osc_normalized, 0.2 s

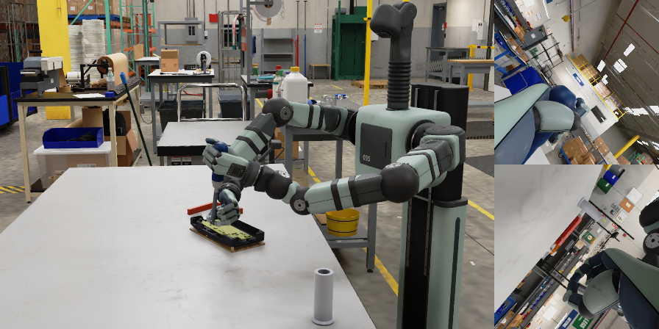R 677 58 128, 91 33 -24, -34 94 0, 0, tips 15 32 91, 16 42 92, 6 38 53, -8 37 47. L 691 63 331, 39 -81 43, -87 -47 -11, 0, tips 30 -53 86, 16 -30 65, 5 -27 63, -7 -23 60. Base. Camera 1215 1361 589, -43 -88 -22, -90 44 -1

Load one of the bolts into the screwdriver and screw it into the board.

[-0.001, 0.008, -0.004, 0.000, 0.000, 0.000, 0.99, 0.000, 0.000, 0.000, 0.000, 0.000, 0.000, 0.000, 0.000, 0.000, 0.000, 0.000, 0.000, 0.000, 0.000, 0.000, 0.000, 0.000, 0.000, 1.00, 0.000, 0.000, 0.000, 0.000, 0.000, 0.000, 0.000, 0.000, 0.000, -0.009, -0.001, -0.006, 0.000, 0.000, 0.000]
